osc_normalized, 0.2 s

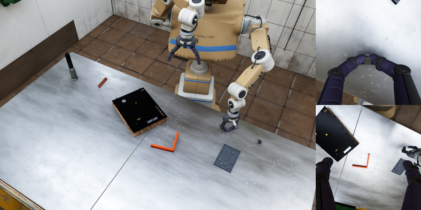R 400 -86 423, 0 0 -100, 0 100 0, 126, tips 0 -74 146, 0 74 147. L 480 203 15, 0 -1 -100, 32 -95 1, 2, tips 0 9 145, 0 -10 145. Base. Camera 1446 -32 1270, -65 -12 -75, -17 98 0

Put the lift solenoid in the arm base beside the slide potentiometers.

[0.000, 0.000, 0.000, 0.000, 0.000, 0.000, -1.00, 0.000, 0.000, 0.000, 0.000, 0.000, 0.000, 0.004, 0.002, 0.042, 0.000, 0.000, 0.000, 1.00, 0.000, 0.000, 0.000, 0.000, 0.000, 0.000, 0.000, 0.000, 0.000]
